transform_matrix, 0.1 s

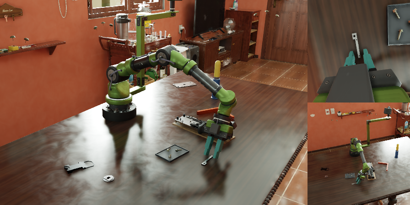R 559 -110 17, -2 -47 -88, -100 4 0, 29. Camera 1021 -1156 658, -54 76 -36, 82 58 1
matrix: -0.038 -0.999 -0.022 0.559 -0.882 0.044 -0.470 -0.110 0.470 0.001 -0.882 0.017; gripper: 0.029

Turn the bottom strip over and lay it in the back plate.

matrix: -0.039 -0.999 -0.021 0.559 -0.882 0.044 -0.470 -0.110 0.470 0.000 -0.882 0.017; gripper: 0.025
